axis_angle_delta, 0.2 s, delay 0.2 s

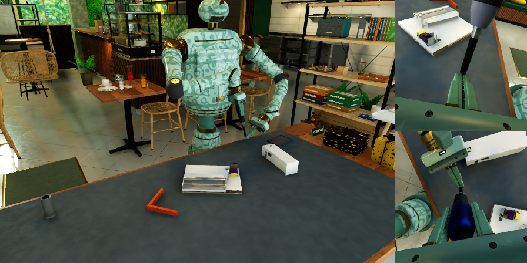R 349 -15 1033, 0 29 -96, 98 -18 -5, 35. L 349 44 880, 1 -84 -55, -100 -1 0, 2. Base. Camera 1427 -906 1505, -79 47 -39, 51 86 0

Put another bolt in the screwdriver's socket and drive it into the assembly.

right position: -0.3 0.1 0.1; rotation: 0.01 0.28 -0.96 27.3; gripper: 2.4
left position: -0.2 0.2 0.1; rotation: -0.87 -0.31 0.37 0.1; gripper: 0.0
base: 0.0 0.0 0.0
